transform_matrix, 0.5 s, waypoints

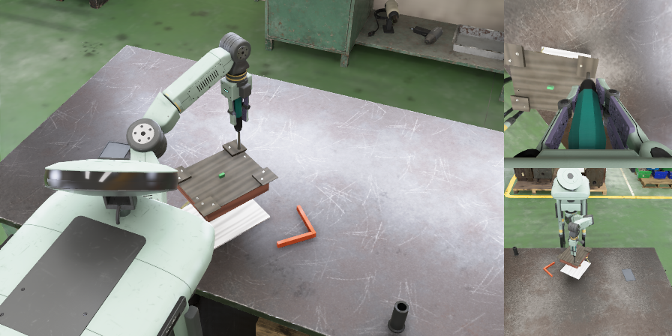R 810 41 327, -1 -1 -100, 93 -38 -1, 27. Base. Camera -470 -560 1448, 67 29 -69, 39 -92 -1
matrix: 0.378 0.926 -0.012 0.810 0.926 -0.378 -0.007 0.041 -0.011 -0.008 -1.000 0.327; gripper: 0.027
base: 0.000 0.000 0.000

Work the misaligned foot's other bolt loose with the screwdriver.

matrix: 0.374 0.927 -0.015 0.809 0.927 -0.375 -0.007 0.041 -0.013 -0.011 -1.000 0.328; gripper: 0.000
